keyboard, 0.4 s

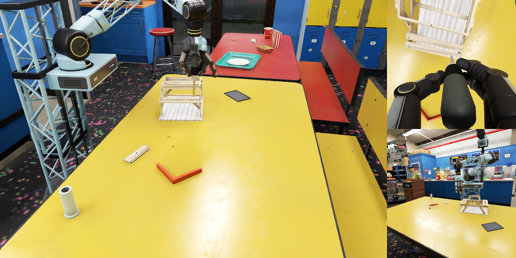R -2 463 1367, -2 100 6, 99 1 13, 25, tips 0 -22 175, 30 17 178, 0 27 178, -30 95 176. Base. Camera 729, 0 49 87, 100 1 0

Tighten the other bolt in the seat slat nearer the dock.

> d20 f11 w4 k2 l1 x15
